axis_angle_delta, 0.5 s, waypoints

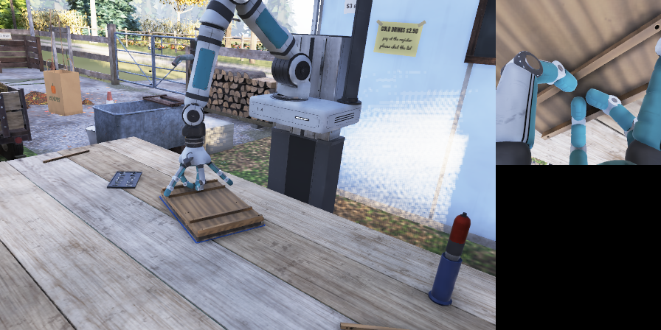R 447 -80 791, 3 10 -99, -31 -94 -11, 18, tips 0 -17 132, 113 -36 129, 10 14 133, -10 14 133, -112 -36 130. Base. Camera 1182 762 1293, -72 -61 -34, -66 75 5

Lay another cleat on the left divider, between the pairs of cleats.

position: 0.1 0.5 1.7; rotation: -0.97 -0.26 -0.03 0.5; gripper: 2.0; thumb: 0.0 -0.2 0.1; index: 0.0 0.0 0.0; middle: 0.1 0.2 0.0; ring: -0.1 0.2 0.0; little: 0.1 0.0 0.1
